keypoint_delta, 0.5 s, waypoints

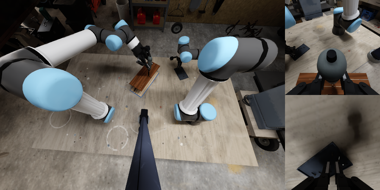R 371 782 622, 22 97 -9, 35 0 94, 10. L 44 558 471, 62 68 -40, -55 2 -83, 31. Camera 839, 0 93 37, 100 0 0

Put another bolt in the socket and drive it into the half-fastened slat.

R499511500501500500501500500 L500499500511500518488501483
